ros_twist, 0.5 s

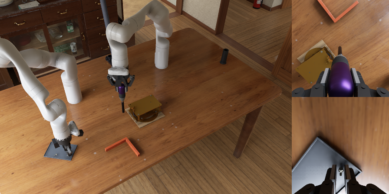R 441 -510 32, 0 0 -100, 100 -2 0, 13. L 421 -172 292, -1 -1 -100, -58 -81 2, 34. Camera 1343 -610 1194, -61 39 -69, 53 85 0

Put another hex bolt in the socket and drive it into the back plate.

right_twist: {linear: {x: 0.000, y: 0.000, z: 0.020}, angular: {x: 0.00, y: 0.00, z: 0.00}}
right_gripper: {position: 0.013}
left_twist: {linear: {x: 0.000, y: 0.000, z: 0.000}, angular: {x: 0.00, y: 0.00, z: 0.00}}
left_gripper: {position: 0.000}
